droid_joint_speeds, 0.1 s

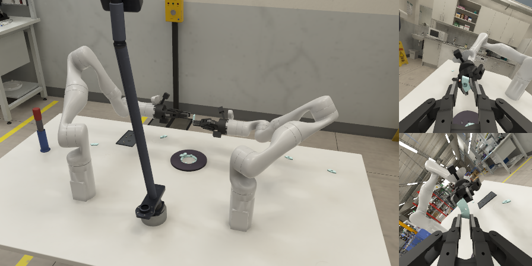R joints -38 80 -54 107 -53 43 106, 488 -52 174, 0 100 -1, 70 -1 -72, 15. L joints -21 65 -33 105 -75 63 144, 505 20 202, 0 -100 0, -96 0 29, 31. Camera -1001 -411 991, 85 20 -49, 24 -97 2

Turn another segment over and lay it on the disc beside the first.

[0.00, 0.00, 0.00, 0.00, 0.00, 0.00, 0.00, 0.89, 0.00, 0.00, 0.00, 0.00, 0.00, 0.00, 0.00, 0.64]
